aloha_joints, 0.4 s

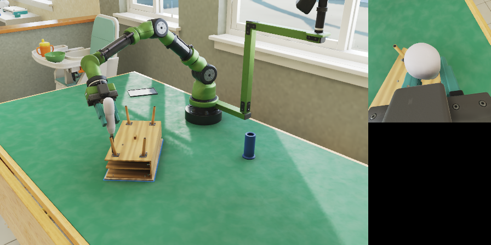R joints 13 42 19 69 14 77 -115, 553 134 200, 13 70 -70, 98 -18 1, 33. Camera 1105 1139 717, -59 -68 -42, -76 66 0
[0.224, 0.734, 0.325, 1.209, 0.246, 1.344, -2.016, 0.35]

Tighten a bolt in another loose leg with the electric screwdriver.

[0.220, 0.743, 0.322, 1.221, 0.243, 1.329, -2.014, 0.00]
